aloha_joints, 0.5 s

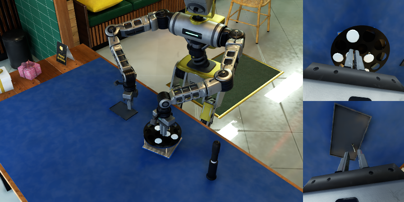R joints 76 46 -107 102 -106 66 129, 408 -208 41, 0 0 -100, -93 -36 0, 26. L joints 80 18 -95 64 -95 78 32, 543 104 107, 1 0 -100, -25 -97 0, 6. Torso joints 435. Base. Camera 1542 733 1280, -63 -44 -64, -57 82 -1
[1.395, 0.315, -1.665, 1.113, -1.655, 1.360, 0.556, 0.05, 1.332, 0.809, -1.865, 1.773, -1.849, 1.154, 2.258, 0.23, 0.435, 0.000, 0.000, 0.000]

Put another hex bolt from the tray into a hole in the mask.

[1.385, 0.307, -1.667, 1.093, -1.658, 1.349, 0.545, 0.00, 1.332, 0.808, -1.865, 1.772, -1.848, 1.154, 2.257, 0.23, 0.435, 0.000, 0.000, 0.000]
